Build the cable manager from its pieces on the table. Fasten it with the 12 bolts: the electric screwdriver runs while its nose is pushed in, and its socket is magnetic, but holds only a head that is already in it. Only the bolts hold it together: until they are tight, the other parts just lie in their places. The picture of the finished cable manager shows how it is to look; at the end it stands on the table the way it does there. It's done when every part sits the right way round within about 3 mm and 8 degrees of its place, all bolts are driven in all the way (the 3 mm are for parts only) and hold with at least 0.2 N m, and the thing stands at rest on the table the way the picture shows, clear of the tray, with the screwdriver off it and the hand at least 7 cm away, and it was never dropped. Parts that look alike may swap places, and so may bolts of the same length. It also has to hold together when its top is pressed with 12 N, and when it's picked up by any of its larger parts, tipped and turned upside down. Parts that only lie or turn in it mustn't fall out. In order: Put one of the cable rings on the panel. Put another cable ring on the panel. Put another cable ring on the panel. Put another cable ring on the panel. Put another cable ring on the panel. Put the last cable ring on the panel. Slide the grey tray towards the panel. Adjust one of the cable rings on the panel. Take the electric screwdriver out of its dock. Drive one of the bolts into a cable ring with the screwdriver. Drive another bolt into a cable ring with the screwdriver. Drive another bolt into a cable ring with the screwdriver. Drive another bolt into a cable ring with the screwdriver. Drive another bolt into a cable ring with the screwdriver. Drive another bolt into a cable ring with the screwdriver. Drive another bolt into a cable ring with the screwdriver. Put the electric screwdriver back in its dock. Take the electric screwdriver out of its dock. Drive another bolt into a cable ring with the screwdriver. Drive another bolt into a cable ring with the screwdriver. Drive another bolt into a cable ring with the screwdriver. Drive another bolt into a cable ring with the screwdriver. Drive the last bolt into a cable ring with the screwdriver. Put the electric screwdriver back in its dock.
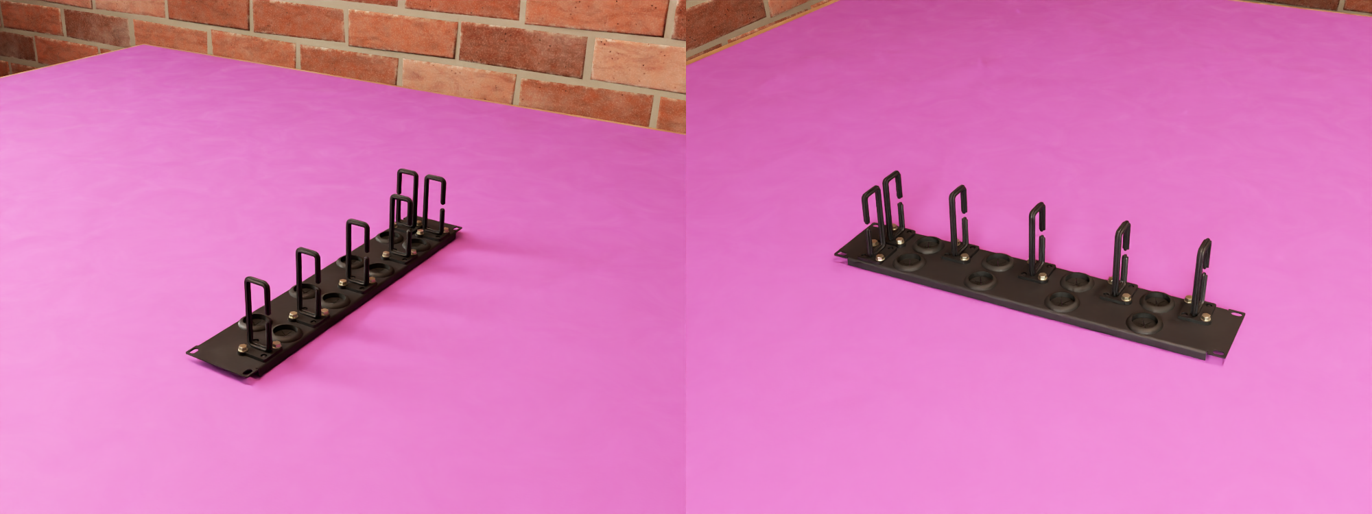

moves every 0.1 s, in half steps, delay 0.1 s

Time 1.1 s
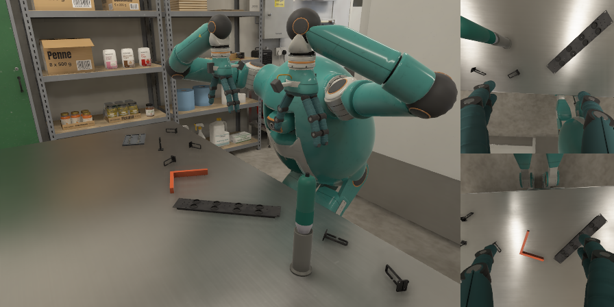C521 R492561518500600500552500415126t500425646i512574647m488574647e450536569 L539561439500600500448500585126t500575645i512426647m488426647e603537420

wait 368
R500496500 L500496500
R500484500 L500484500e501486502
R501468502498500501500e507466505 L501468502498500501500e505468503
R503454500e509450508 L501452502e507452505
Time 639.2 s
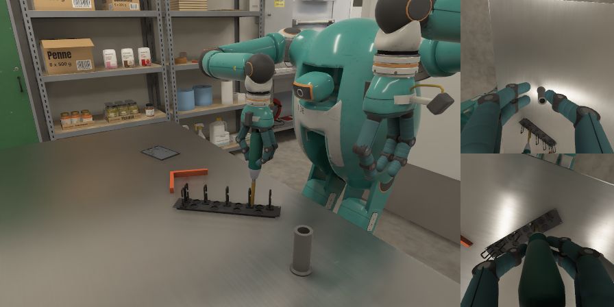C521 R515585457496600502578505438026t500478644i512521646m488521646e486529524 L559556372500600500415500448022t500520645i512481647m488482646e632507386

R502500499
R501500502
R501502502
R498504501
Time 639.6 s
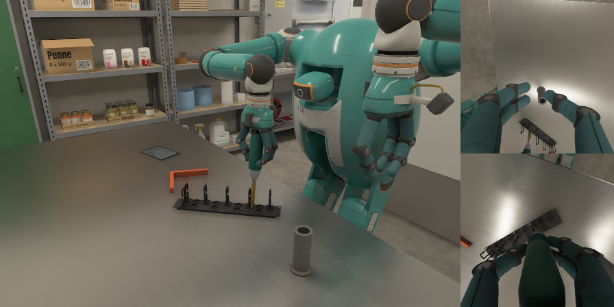C521 R515585457496600502578505438026t500478644i512521646m488521646e486529524 L559556372500600500415500448022t500520645i512481647m488482646e632507386

hold
hold
hold
hold
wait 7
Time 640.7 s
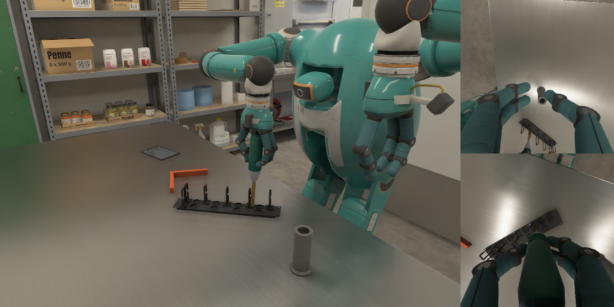C521 R515586457496600502578505438026t500478644i512521646m488521646e486530524 L559556372500600500415500448022t500520645i512481647m488482646e632507386

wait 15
R500498500
R498500501
R498500501499500498500
R497500503e495496507
R497500503499500498500
R497502503499500498500
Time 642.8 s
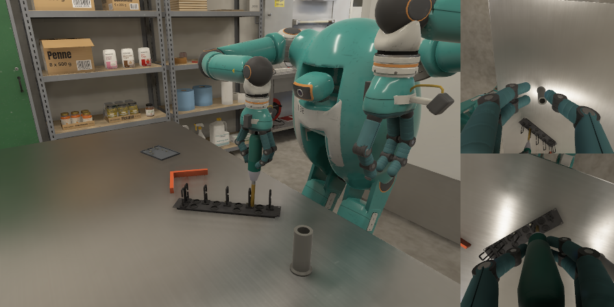C521 R514586458497600501578503438026t500478644i512521645m488521646e485530525 L559556372500600500415500448022t500520645i512481647m488482646e632507386

R497504503499500498500
R497504503
R497506503
R497508503
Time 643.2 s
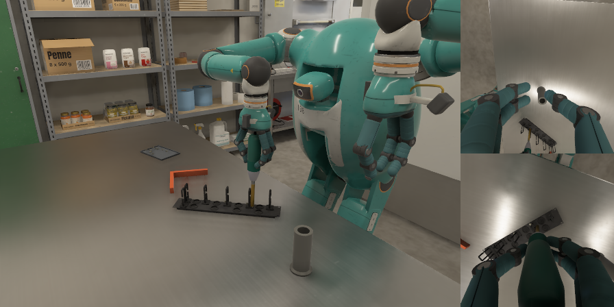C521 R514587458497600500578502438026t500478644i512521645m488521646e485530526 L559556372500600500415500448022t500520645i512481647m488482646e632507386

R498510501
R500510500
hold
Ri500480493
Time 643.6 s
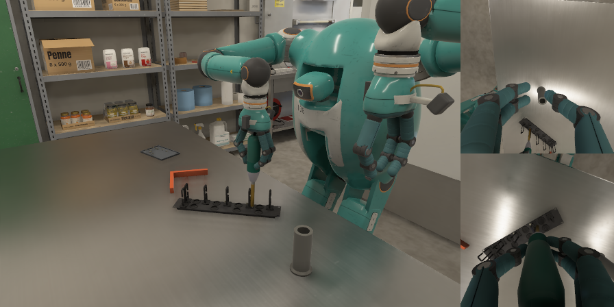C521 R514587458497600500578502438025t500479644i512521645m488521646e485530526 L559556372500600500415500448022t500520645i512481647m488482646e632507386

R500508503t500525489
R501510502
R500510500
hold
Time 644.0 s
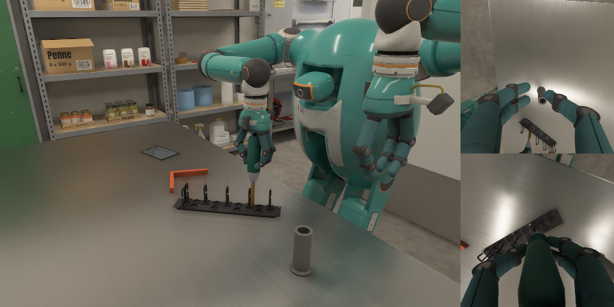C521 R514587458497600500578502438025t500479644i512521645m488521646e485531526 L559556372500600500415500448022t500520645i512481647m488482646e632507386

hold
hold
hold
hold
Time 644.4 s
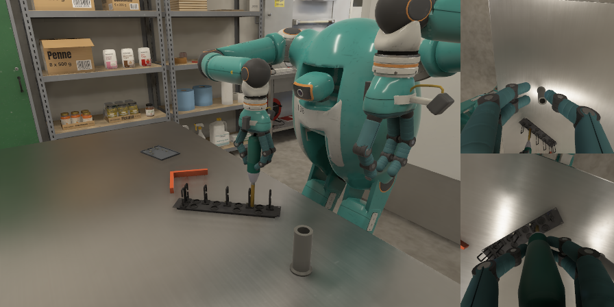C521 R514588458497600500578502438025t500479644i512521645m488521646e485531526 L559556372500600500415500448022t500520645i512481647m488482646e632507386

hold
R498508501
hold
R500508503
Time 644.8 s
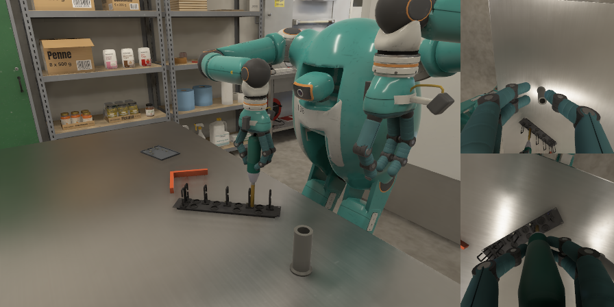C521 R514588458497600500578502438025t500478644i512521645m488521646e485531526 L559556372500600500415500448022t500520645i512481647m488482646e632507386

R500510503
hold
hold
hold
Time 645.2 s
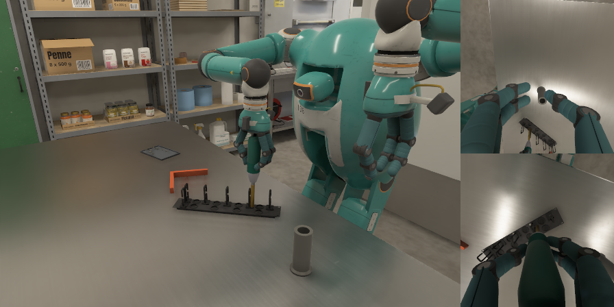C521 R514588458497600500578502438025t500478644i512521645m488521646e485531526 L559556372500600500415500448022t500520645i512481647m488482646e632507386

hold
R500510503
hold
hold
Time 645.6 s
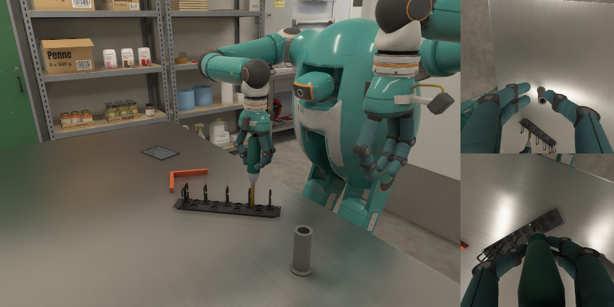C521 R514588458497600500578502438025t500478644i512521645m488521646e485531526 L559556372500600500415500448022t500520645i512481647m488482646e632507386

hold
R500510500
hold
hold
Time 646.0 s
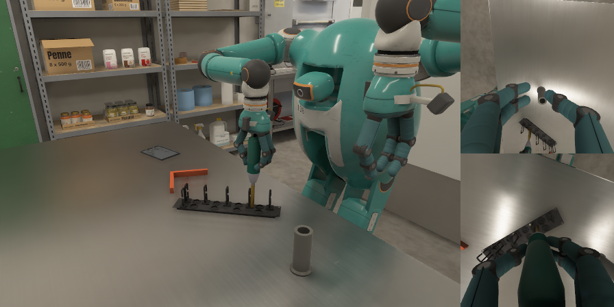C521 R514588458497600500578502438025t500479644i512521645m488521646e485531526 L559556372500600500415500448022t500520645i512481647m488482646e632507386

hold
R500510503
hold
hold
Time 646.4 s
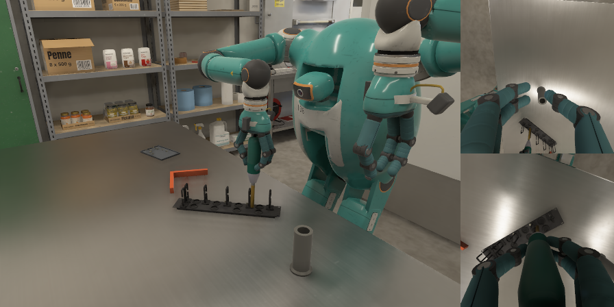C521 R514588458497600500578502438025t500479644i512521645m488521646e485531526 L559556372500600500415500448022t500520645i512481647m488482646e632507386

R500510500
hold
hold
R498510501
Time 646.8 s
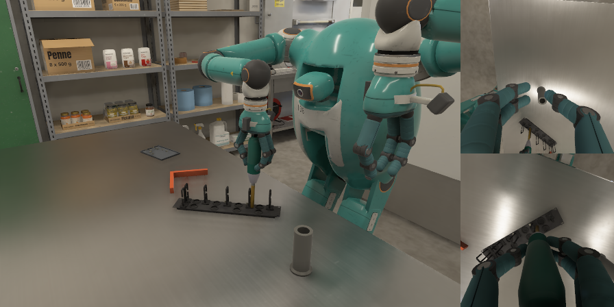C521 R514588458497600500578502438025t500479644i512521645m488521646e485531526 L559556372500600500415500448022t500520645i512481647m488482646e632507386

hold
hold
hold
hold
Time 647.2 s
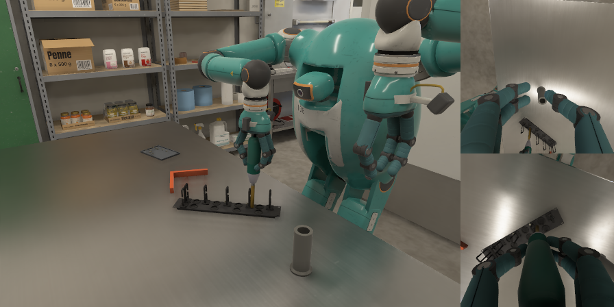C521 R514588458497600500578502438025t500478644i512521645m488521646e485531526 L559556372500600500415500448022t500520645i512481647m488482646e632507386

hold
hold
hold
hold
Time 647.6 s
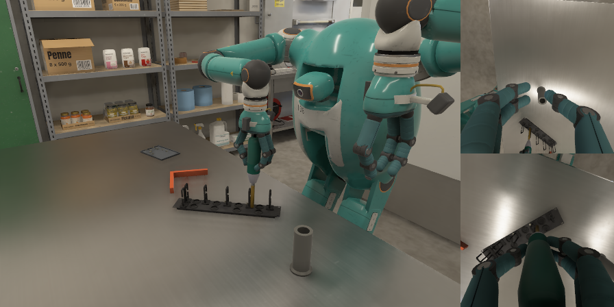C521 R514588458497600500578502438025t500478644i512521645m488521646e485531526 L559556372500600500415500448022t500520645i512481647m488482646e632507386

hold
R500506503
R500502503
R500498503
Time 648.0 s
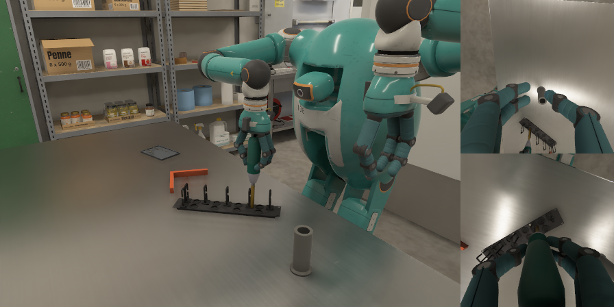C521 R514588458497600500578502438026t500478644i512521645m488521646e485531526 L559556372500600500415500448022t500520645i512481647m488482646e632507386

R498498501
R500500500
hold
hold
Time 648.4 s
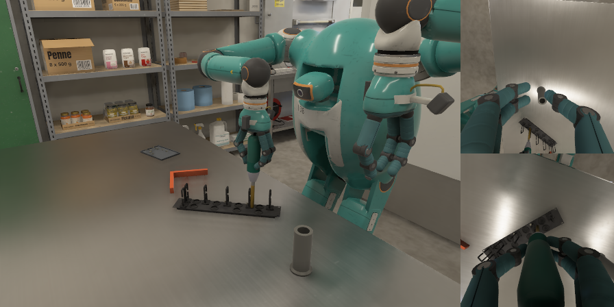C521 R514587458497600500578502438026t500478644i512521645m488521646e485531526 L559556372500600500415500448022t500520645i512481647m488482646e632507386

hold
hold
hold
hold
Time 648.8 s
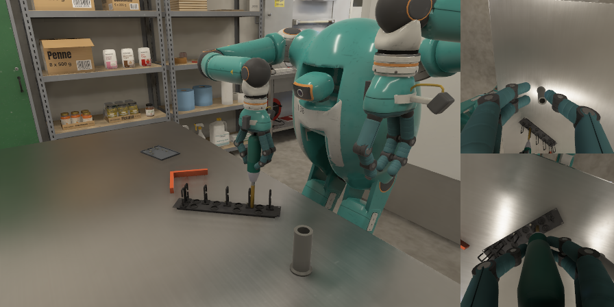C521 R514587458497600500578502438026t500478644i512521645m488521646e485531526 L559555372500600500415500448022t500520645i512481647m488482646e632507386

hold
hold
hold
hold
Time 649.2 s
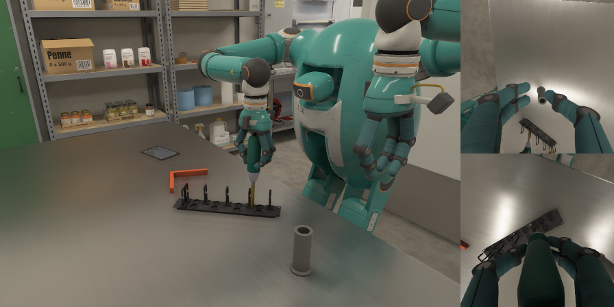C521 R514587458497600500578502438026t500478644i512521645m488521646e485531526 L559556372500600500415500448022t500520645i512481647m488482646e632507386

hold
hold
hold
hold
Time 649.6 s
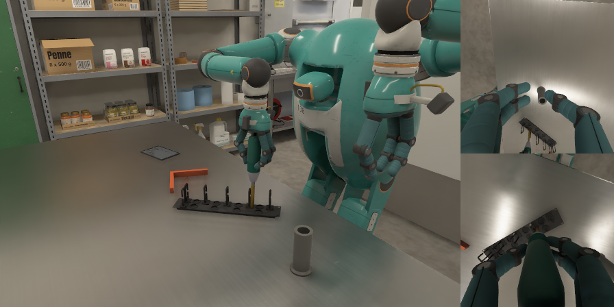C521 R514587458497600500578502438026t500478644i512521645m488521646e485531526 L559556372500600500415500448022t500520645i512481647m488482646e632507386

hold
hold
hold
hold
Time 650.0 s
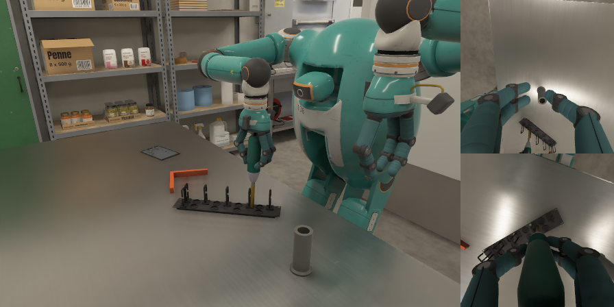C521 R514587458497600500578502438026t500478644i512521645m488521646e485531526 L559556372500600500415500448022t500520645i512481647m488482646e632507386

Rt500519493i500484495m500486496
Rt500513496i500489497m500490497
Rt500509498i500493498m500494499
Rt500506499i500495499m500496499
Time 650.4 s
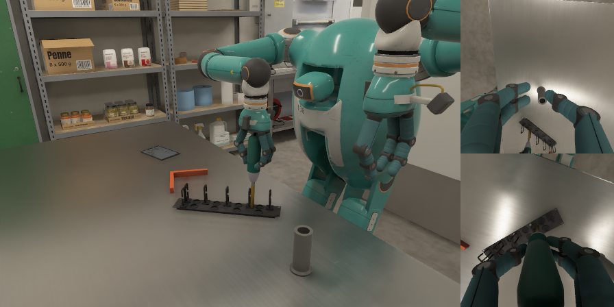C521 R514587458497600500578502438027t500477645i512521646m488521646e485531526 L559556372500600500415500448022t500520645i512481647m488482646e632507386

R500504500t500504499i500497499m500498499
R500508497t500503499i500498499m500499499
R502510496i500498500m500499500
R502512499t500502500i500499500m500499500
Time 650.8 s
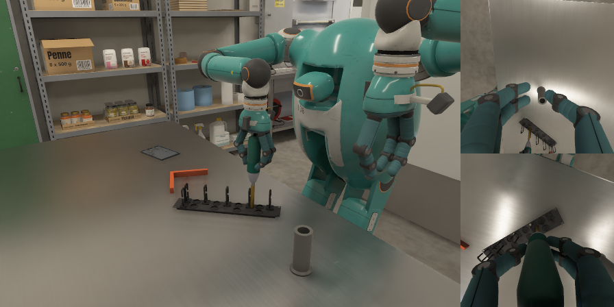C521 R514588458497600500578502438028t500477645i512522646m488522646e485531526 L559556372500600500415500448022t500520645i512481647m488482646e632507386

Rt500501500m500499500
R500510500500500503500i500500501
Rm500499500
Rt500501500
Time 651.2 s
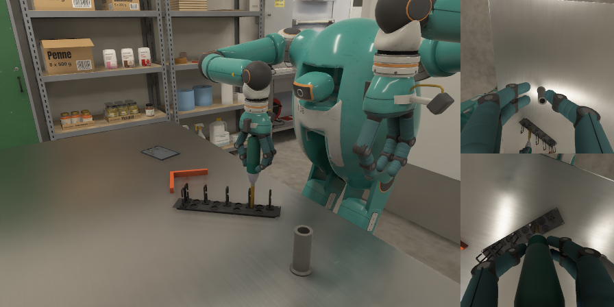C521 R514589458496600501578503438030t500476645i512523646m488523646e485531525 L559556372500600500415500448022t500520645i512481647m488482646e632507386

hold
hold
Ri500500499m500499500
hold
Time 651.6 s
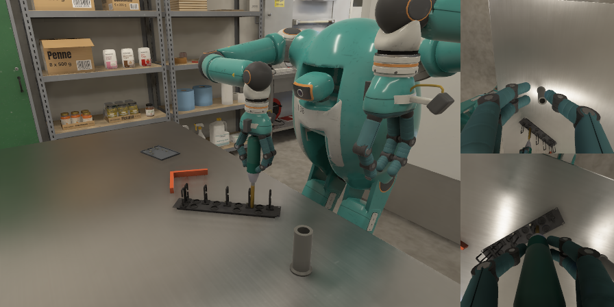C521 R514589458496600500578503438031t500475645i512523647m488524646e485532525 L559556372500600500415500448022t500520645i512481647m488482646e632507386

hold
hold
hold
hold
hold
